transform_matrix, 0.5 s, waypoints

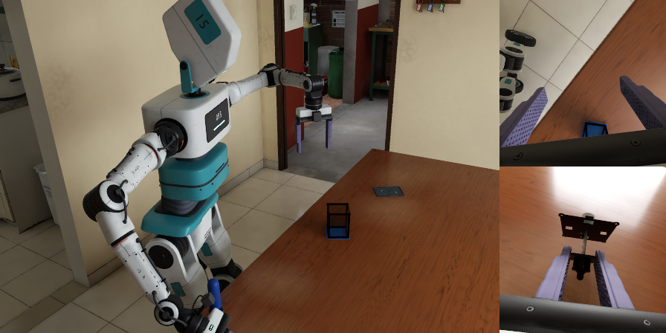R 462 -611 811, 85 4 -52, 4 -100 0, 35. L 410 318 1000, 0 0 -100, 86 50 0, 109. Base. Camera 730 -1374 1700, -30 86 -41, 95 31 -5
right matrix: 0.520 0.044 0.853 0.462 0.022 -0.999 0.038 -0.611 0.854 -0.001 -0.521 0.811; gripper: 0.035
left matrix: -0.505 0.863 0.003 0.410 0.863 0.505 -0.001 0.318 -0.003 0.002 -1.000 1.000; gripper: 0.109
base: 0.000 0.000 0.000

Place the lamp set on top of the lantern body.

right matrix: 0.572 0.244 0.783 0.523 -0.278 -0.840 0.465 -0.497 0.772 -0.484 -0.412 0.877; gripper: 0.025
